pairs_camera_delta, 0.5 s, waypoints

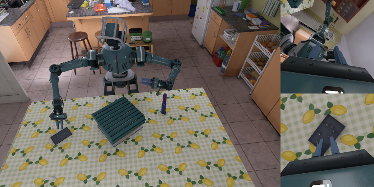R -650 276 1478, -1 97 26, -100 0 -5, 20. L 21 -98 1446, -98 -18 11, -3 -42 -91, 46. Base. Camera 1283, -2 -72 -70

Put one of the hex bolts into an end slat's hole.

R: position x=+23 y=+11 z=+11 rotation rx=-9.0 ry=+18.8 rz=+16.6 | L: position x=+0 y=+0 z=+0 | base forward=+0 left=+0 turn_left=+0.0
